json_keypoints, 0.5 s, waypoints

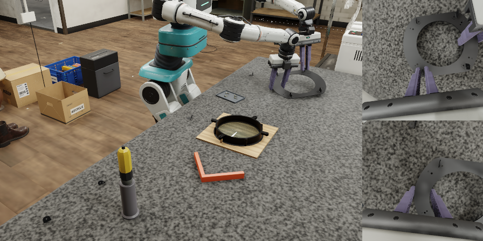R 528 4 779, -11 17 -98, 86 51 -1, 48. L 634 154 840, 16 -5 -99, -86 -50 -11, 14. Base. Camera 679 -1491 1400, -35 80 -49, 92 40 0
{"right": {"points": [541.4, -15.6, 896.5, 499.4, -13.1, 779.2, 557.5, 21.8, 778.7]}, "left": {"points": [614.3, 159.8, 958.5, 619.1, 145.5, 838.3, 648.0, 162.4, 842.1]}, "base": [0.0, 0.0, 0.000]}

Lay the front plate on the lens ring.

{"right": {"points": [541.2, -17.7, 898.2, 504.1, -10.8, 780.7, 553.8, 18.9, 781.0]}, "left": {"points": [609.7, 159.7, 976.5, 614.9, 146.0, 856.3, 643.2, 162.4, 860.1]}}
